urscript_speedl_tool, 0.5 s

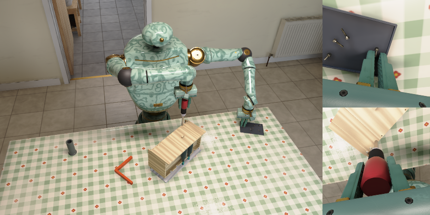R 133 991 1119, 0 100 -1, -98 0 -19, 36. L 547 1299 1288, -1 100 0, -99 -1 16, 8. Base. Camera 1318, 1 67 74, 100 -1 0

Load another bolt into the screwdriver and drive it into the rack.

speedl(in_tool([0.000, 0.000, 0.000, 0.00, 0.00, 0.00]), a=5) # right
rq_move(255) # right
speedl(in_tool([-0.001, -0.001, 0.001, 0.00, 0.00, 0.00]), a=5) # left
rq_move(235) # left
set_base([0.000, 0.000, 0.000])
